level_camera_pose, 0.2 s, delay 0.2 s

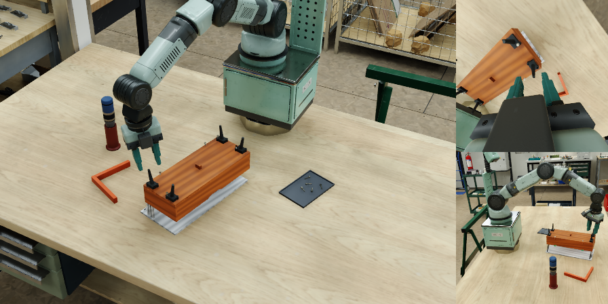R -211 1040 1324, 10 99 3, -93 10 -36, 40. Camera 1239, 0 61 80, 100 0 0
R447760581510599503407510464040

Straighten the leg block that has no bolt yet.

R447762581509600503407510464020
